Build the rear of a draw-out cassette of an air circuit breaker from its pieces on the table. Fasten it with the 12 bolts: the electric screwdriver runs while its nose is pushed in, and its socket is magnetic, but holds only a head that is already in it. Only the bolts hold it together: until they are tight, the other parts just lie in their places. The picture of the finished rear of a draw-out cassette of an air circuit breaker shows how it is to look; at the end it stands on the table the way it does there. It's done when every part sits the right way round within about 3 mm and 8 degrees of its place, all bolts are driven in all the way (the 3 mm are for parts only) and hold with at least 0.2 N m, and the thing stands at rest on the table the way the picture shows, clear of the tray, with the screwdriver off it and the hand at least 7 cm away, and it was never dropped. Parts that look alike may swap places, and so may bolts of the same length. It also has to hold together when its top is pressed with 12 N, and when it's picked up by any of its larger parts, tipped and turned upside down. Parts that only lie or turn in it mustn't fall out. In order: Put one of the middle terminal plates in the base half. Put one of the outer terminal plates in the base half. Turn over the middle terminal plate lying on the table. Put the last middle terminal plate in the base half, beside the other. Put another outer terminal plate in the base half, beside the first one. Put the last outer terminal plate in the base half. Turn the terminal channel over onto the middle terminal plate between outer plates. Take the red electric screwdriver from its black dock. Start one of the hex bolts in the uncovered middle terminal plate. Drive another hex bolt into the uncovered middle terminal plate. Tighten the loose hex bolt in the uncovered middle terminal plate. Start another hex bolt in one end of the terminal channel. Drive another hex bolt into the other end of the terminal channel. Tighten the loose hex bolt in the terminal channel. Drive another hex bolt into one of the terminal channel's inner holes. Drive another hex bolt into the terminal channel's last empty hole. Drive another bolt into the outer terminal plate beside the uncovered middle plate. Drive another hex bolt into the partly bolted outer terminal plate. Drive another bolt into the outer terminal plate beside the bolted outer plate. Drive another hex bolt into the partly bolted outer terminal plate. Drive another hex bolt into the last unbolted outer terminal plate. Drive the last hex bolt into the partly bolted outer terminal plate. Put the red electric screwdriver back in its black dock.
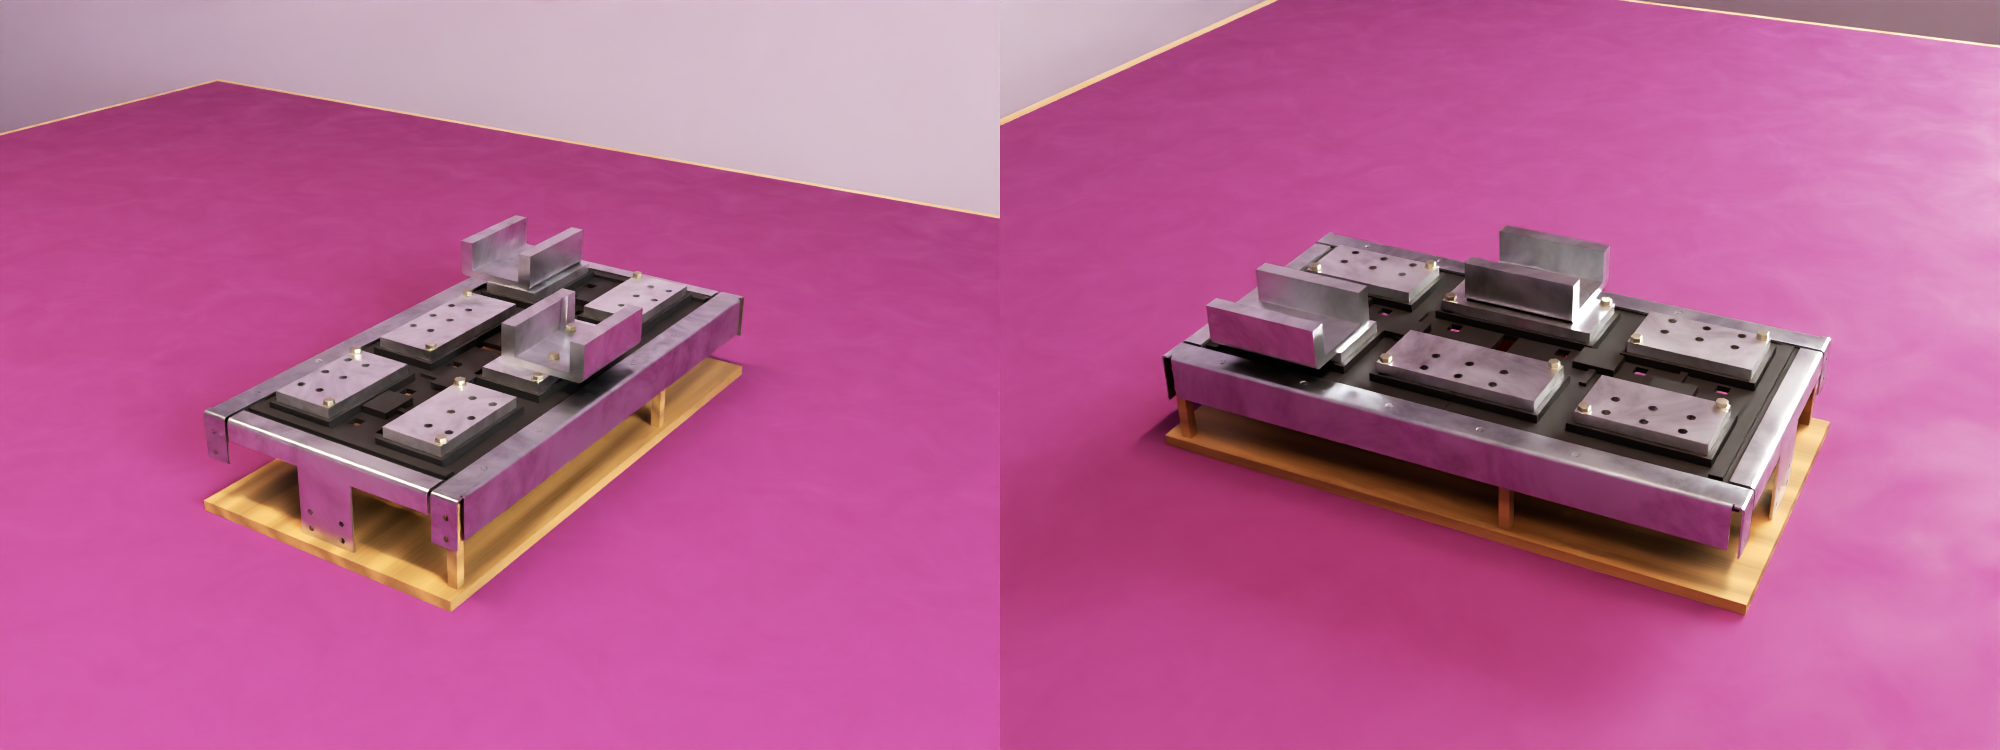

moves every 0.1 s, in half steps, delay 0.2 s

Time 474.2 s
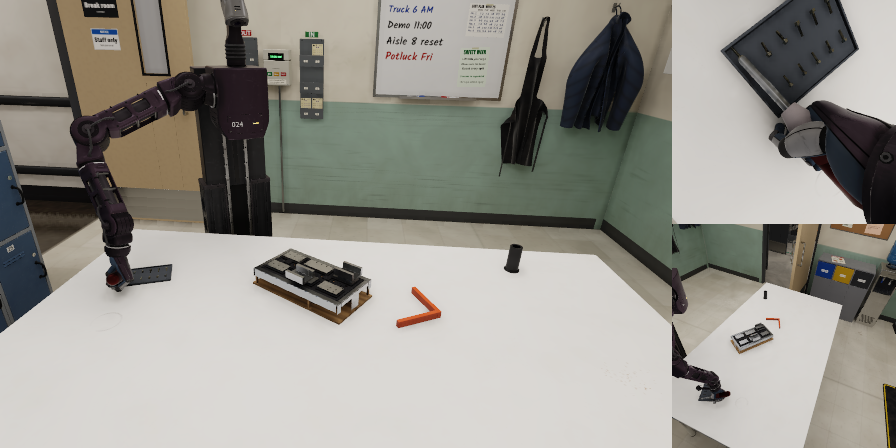C524 R340670493439568459567572520000t530551587i516528563m505529564r493525562l483524561e330568533

R501500498498504509500
R498500499497506513500
R498498500495504514500
R499498502496502509500
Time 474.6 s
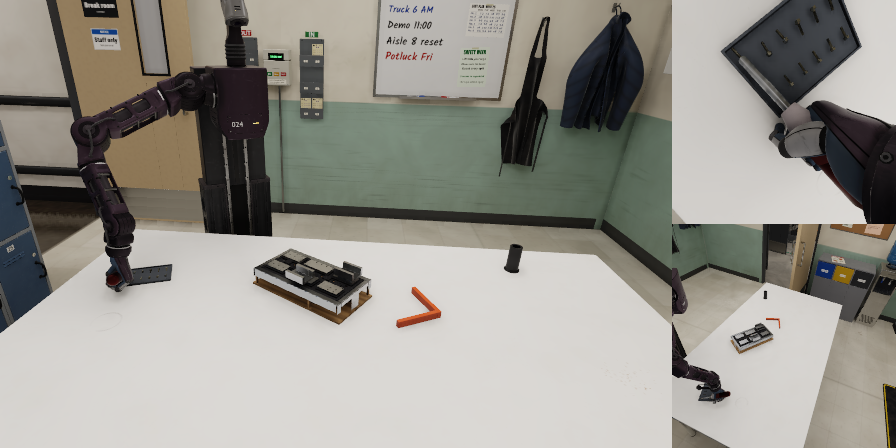C524 R340670493436566460564574519000t530551587i516528563m505529564r493525562l483524561e331569532

R499500504497502507500
R499502502499504506500
R500500500
R501498498497502503500
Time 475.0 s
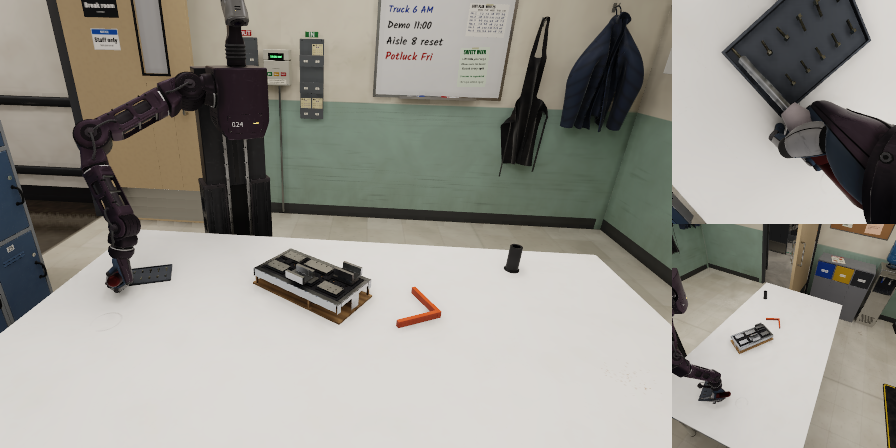C524 R339670493430561461559579517000t530551587i516528563m505529564r493525562l483524561e332570532

R501498498496502509500
R500498498495504514500
R500498500495504514500
R499500502496504509500
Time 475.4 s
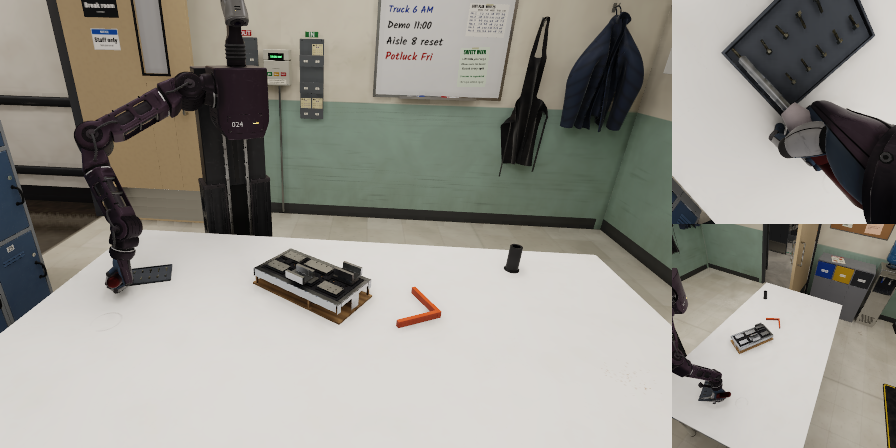C524 R339670493427557463556581516000t530551587i516528563m505529564r493525562l483524561e333571531

R499500504497504507500
R499500502497502507500
R502500500
R501500498497500503500
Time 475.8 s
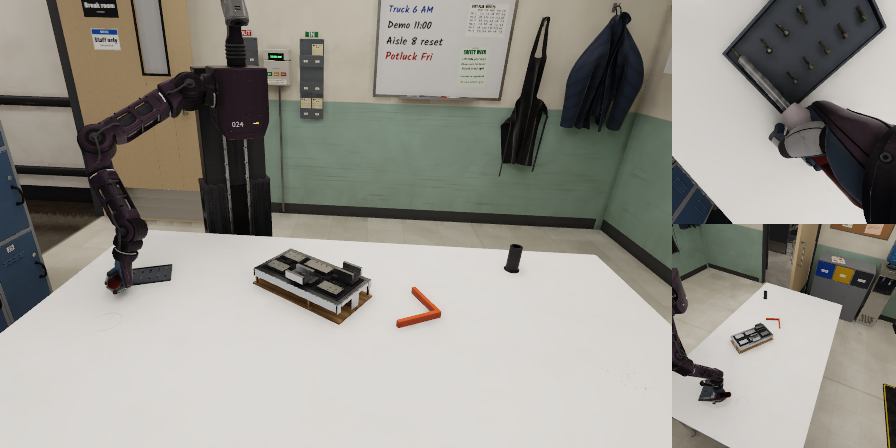C524 R338670493422551465550585514000t530551587i516528563m505529564r493525562l483524561e335573530

R500496498494504508500
R498496499493506512500
R500498500493504512500r499509476
R500500502494502510500
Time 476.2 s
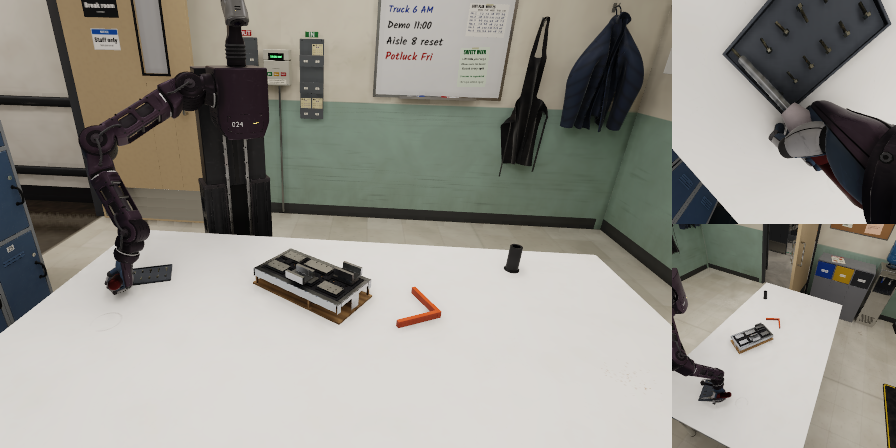C524 R338670493419548465546588513000t530551587i516528563m505529564r493525562l483524561e336574530

R499500504496502507500
R499502504497502507500
R500502500
R501498498497502503500
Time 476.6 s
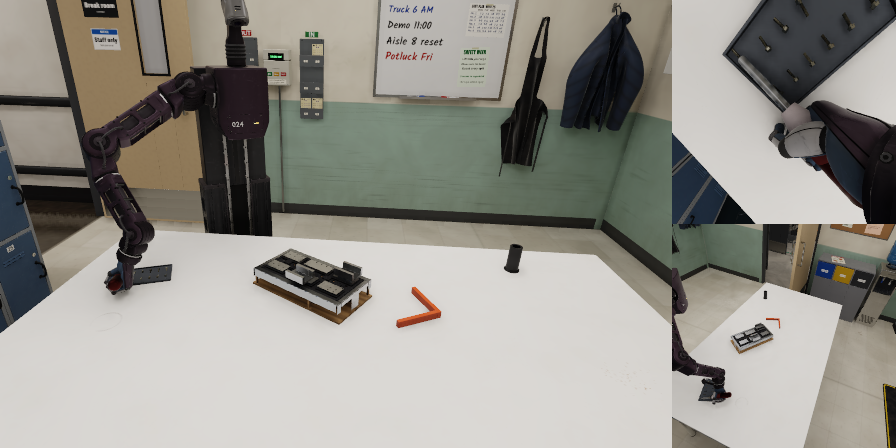C524 R337669493415541467540591511000t530551588i516528563m505529564r493525562l483524561e337576529

R501496498494504508500
R500496500491504512500
R500498502493504512500
R499500504494502510500
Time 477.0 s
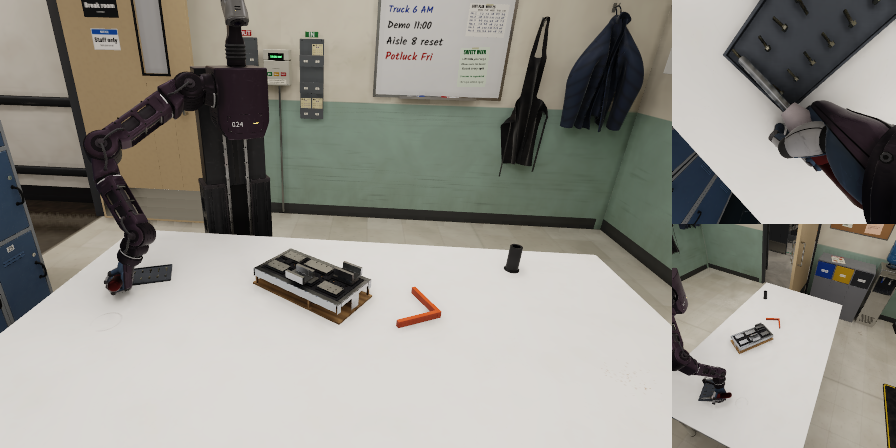C524 R337669493413538468537592510000t530551588i516528563m505529564r493525562l483524561e339577529

R499500504494502508500
R499498506493502506500m499506478
R499498504493502506500
R500500502493502506500
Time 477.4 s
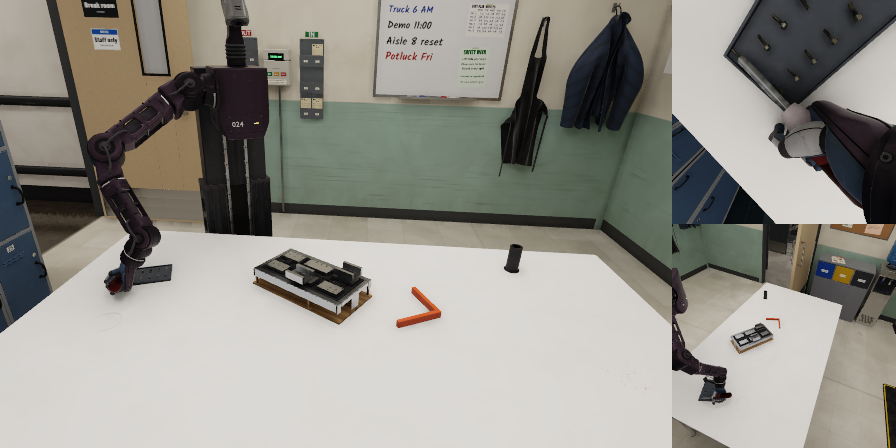C524 R337668493410531469530595508000t530551588i516528563m505529564r493525562l483524561e341579528

hold
Rm500506478
hold
hold
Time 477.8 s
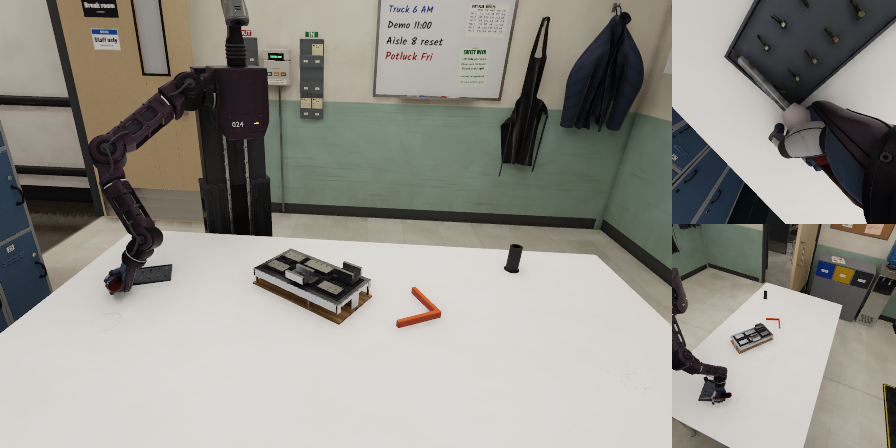C524 R336668494408527470526596506000t530551588i516528563m504529564r492525562l483524561e342580528

Rm501506478e483540549
hold
R493500506i500510479
hold
hold
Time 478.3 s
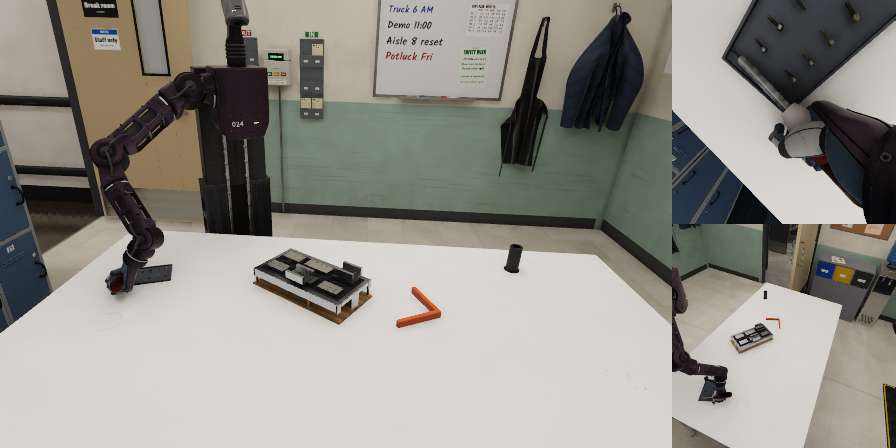C524 R337668494409527470527596506000t530551588i516528563m505529564r492525562l483524561e340584533

hold
hold
Ri501510479
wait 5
R500498502
R500492500
R500484498m500506478
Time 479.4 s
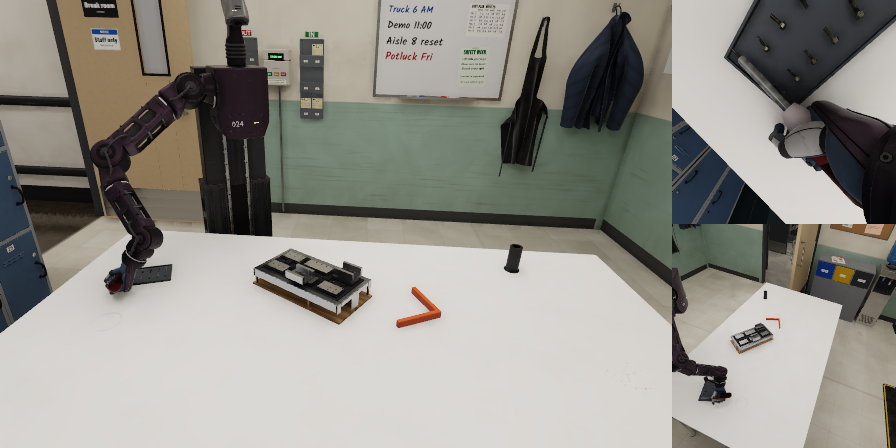C524 R336668494408527470526596506000t530551588i516528563m505529564r492525562l483524561e340584534

R501476496
R503472495
R505470495
R503476497
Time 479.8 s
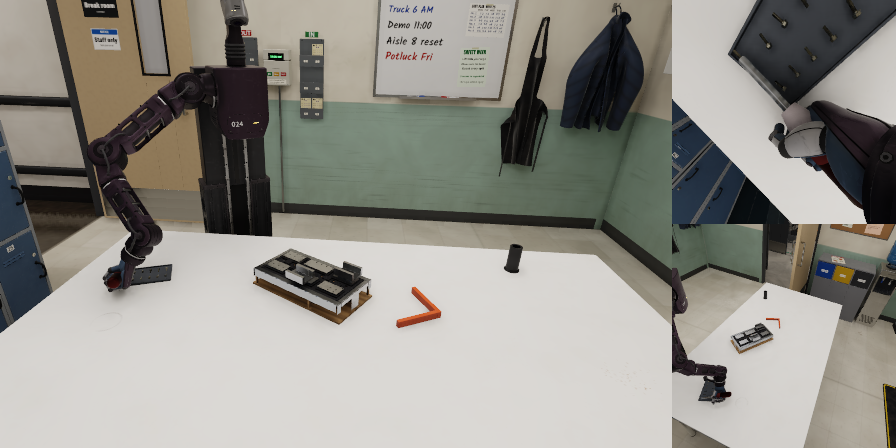C524 R336665493408526469526596504000t530551588i516528563m505529564r493525562l483524561e338583534

R502488500
hold
hold
Rt498510494
hold
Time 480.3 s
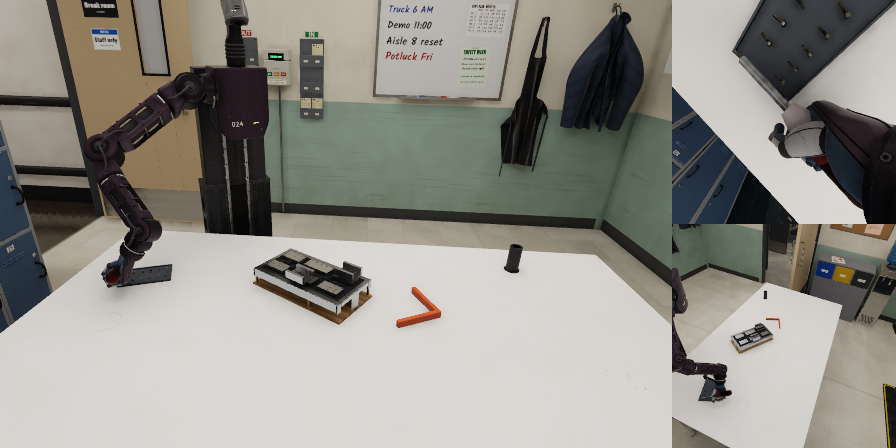C524 R336661492409526469526596504000t530551588i516528563m505529564r493525562l483524561e337580534

hold
hold
hold
hold
Ri501510479
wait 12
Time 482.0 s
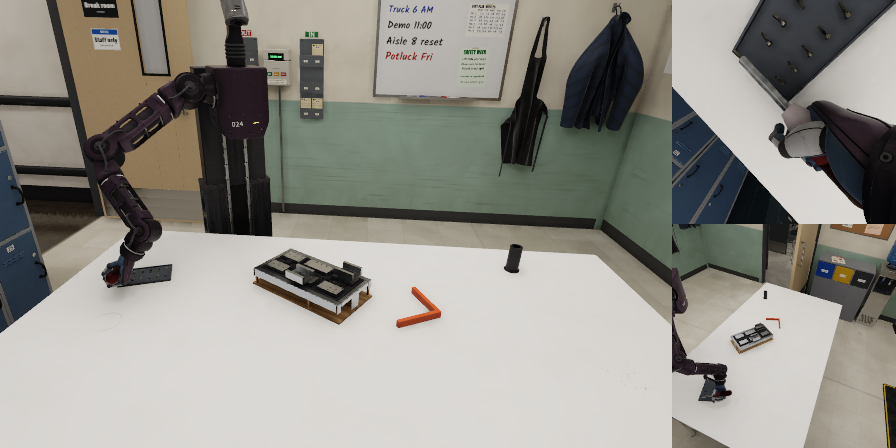C524 R337662492408526469526596504000t530551588i516528563m505529564r493525562l483524561e337580534

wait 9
Ri501510480
Rl499511476
hold
Rr500509476
hold
hold
Rl498510476
Rr499509476
hold
hold
hold
hold
hold
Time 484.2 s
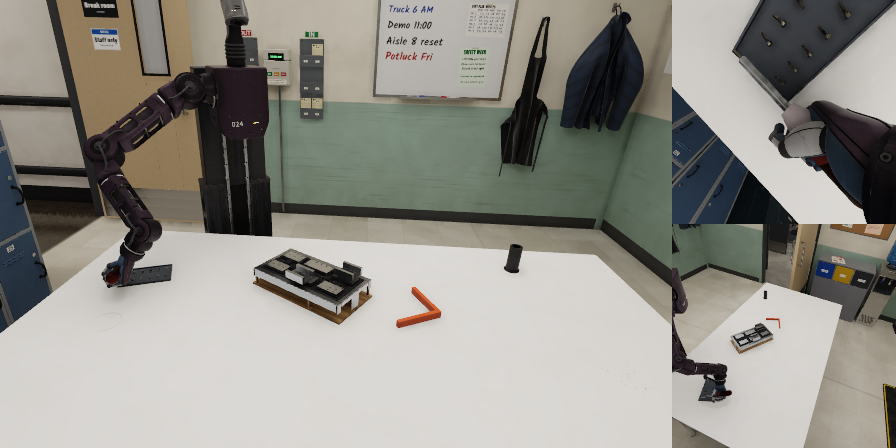C524 R337662492408526469526596504000t530551588i516528563m505529564r493525562l483524561e337580534

hold
R507496503
R515494503499498496500
R531492503499494494500
R546488503496490493500
R564482503493486489500
R581478501493484487500
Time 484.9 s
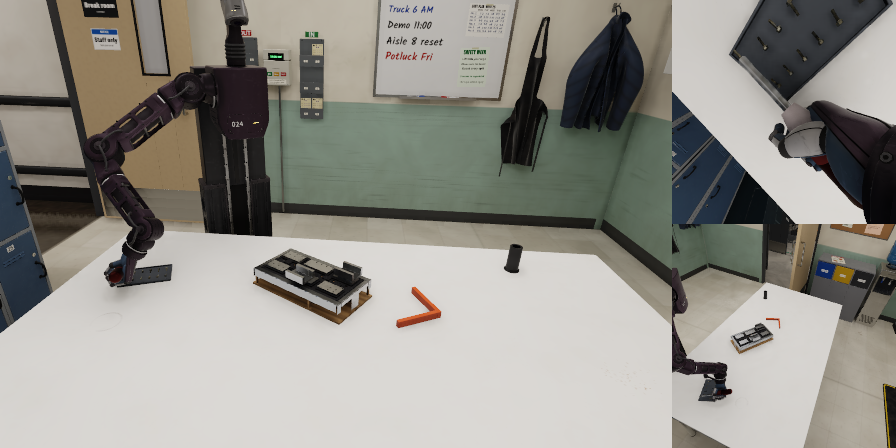C524 R339661493410528468528596504000t530551588i516528563m505529564r493525562l483524561e337580534

R593474501494482485500
R597476502494482483500e516498482
R599476501492480483500e523488468
R601476503492480483500e533482457
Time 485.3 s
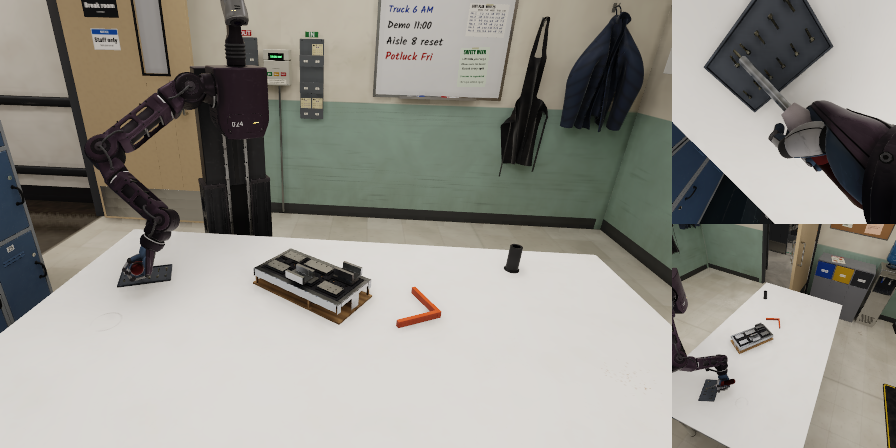C524 R355657493416533457535594504000t530551588i516528563m505529564r493525562l483524561e338581533

R602476505492480483500e537482456
R600476507492480483500e540484460
R596476506494480483500l498510476e541486464
R597476504494480483500e546490467
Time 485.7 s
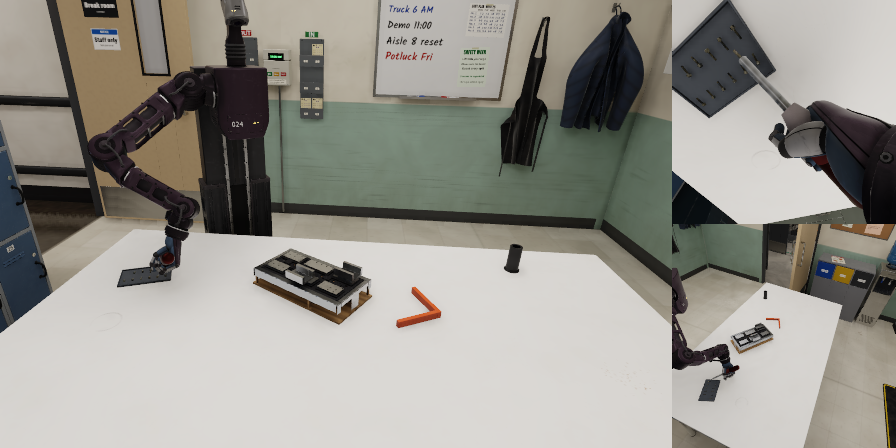C524 R376653493427539443545589504000t530551588i516528563m505529564r493524562l483524561e344578525

R600476505492480483500r499509476e548494468
R602476507492480483500e551496472
R602478507494480483500
R606478506494480483500e555506481
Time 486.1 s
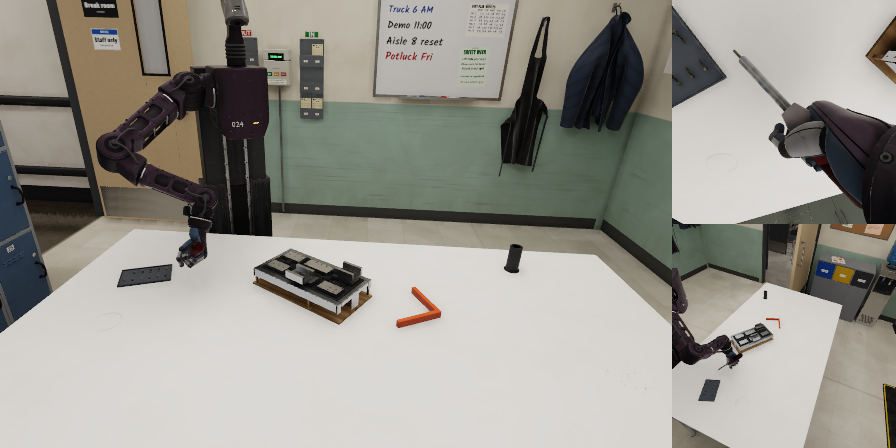C524 R396648493441543432554584506000t530551588i516528563m505529564r493524562l483524561e353576518

R606476506492480483500
R600472507492480483500t499510494
R598472506494480483500
R597472502494480483500
